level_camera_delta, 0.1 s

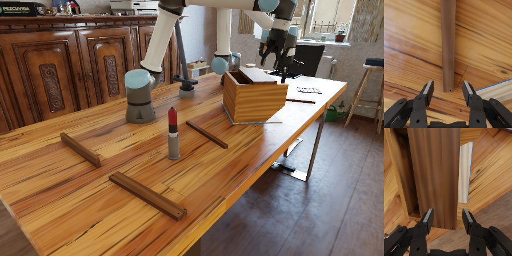R 367 220 1178, -17 99 -1, 98 17 7, 55. L 543 371 1443, 0 100 0, -32 0 -95, 55. Camera 489, 0 43 90, 100 -1 0

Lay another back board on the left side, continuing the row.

R500474501500500500500 L500500500
